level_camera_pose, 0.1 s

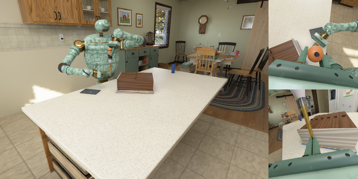R -226 360 1354, 92 18 35, 35 0 -94, 2. L -215 176 1359, -34 85 -39, -75 0 66, 35. Base. Camera 1240, 0 35 94, 100 0 0
R444590588592518535535500406002 L446544590466585461425500566035 B500500500

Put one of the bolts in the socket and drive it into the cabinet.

R444589589593514535535500406003 L446544590466586461425500566000
